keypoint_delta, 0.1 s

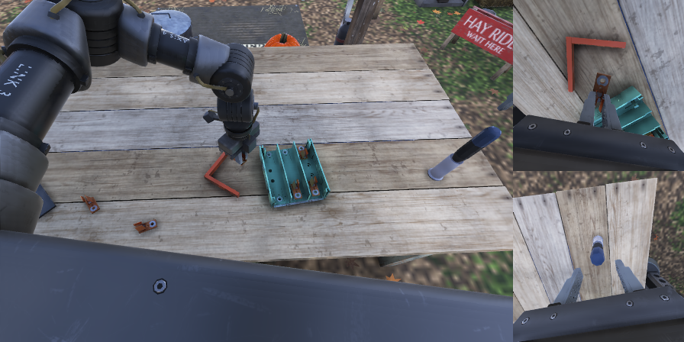R 597 402 375, 0 100 0, 17 0 -99, 60. L -44 574 376, 0 100 0, 64 0 77, 13. Base. Head 7 60. Camera 682, 0 87 50, 100 0 0

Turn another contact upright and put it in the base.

R500501499499501500499500500 L541492518501500486503500515 B500500500
